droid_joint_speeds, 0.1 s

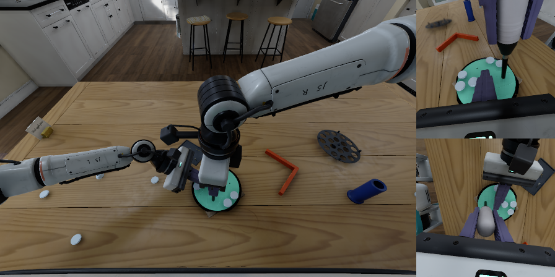R joints 107 16 -105 117 -80 74 18, 323 -17 144, 0 0 -100, 99 -17 0, 33. L joints 57 41 -88 101 -66 39 -69, 365 -30 33, -14 -81 -56, -98 18 -1, 0. Torso joints 335. Base. Head 0 50. Camera 147 0 540, 64 0 -77, 0 -100 0

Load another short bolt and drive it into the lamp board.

[0.06, 0.01, 0.08, -0.02, 0.10, 0.07, -0.04, 1.00, 0.00, 0.00, 0.00, 0.00, 0.00, 0.00, 0.00, 1.00, 0.000, 0.000, 0.000, 0.00, 0.00, 0.00]
